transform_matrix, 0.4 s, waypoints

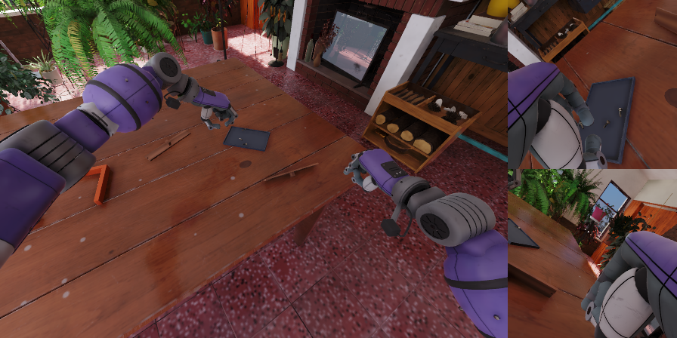R 551 -148 76, 48 27 -84, 73 42 54, 0, tips 21 44 81, 17 48 125, 7 44 75, -10 40 66. L 652 225 76, 5 -7 -100, -56 83 -9, 5, tips 17 -33 107, 18 -62 108, 6 -44 74, -10 -40 66. Base. Head 13 50. Camera 181 17 475, 63 14 -77, 22 -97 0
right matrix: -0.493 0.729 0.475 0.551 0.870 0.415 0.265 -0.148 -0.004 0.544 -0.839 0.076; gripper: 0.000; thumb: 0.021 0.044 0.081; index: 0.017 0.048 0.125; middle: 0.007 0.044 0.075; ring: -0.010 0.040 0.066
left matrix: -0.830 -0.555 0.048 0.652 -0.557 0.827 -0.071 0.225 0.000 -0.085 -0.996 0.076; gripper: 0.005; thumb: 0.017 -0.033 0.107; index: 0.018 -0.062 0.108; middle: 0.006 -0.044 0.074; ring: -0.010 -0.040 0.066
base: 0.000 0.000 0.000
head: 0.225 0.874

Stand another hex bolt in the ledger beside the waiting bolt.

right matrix: -0.493 0.728 0.476 0.551 0.870 0.415 0.266 -0.148 -0.004 0.545 -0.839 0.077; index: 0.017 0.047 0.125; middle: 0.007 0.044 0.074
left matrix: -0.841 -0.538 0.052 0.655 -0.541 0.838 -0.068 0.225 -0.008 -0.085 -0.996 0.077
head: 0.223 0.874
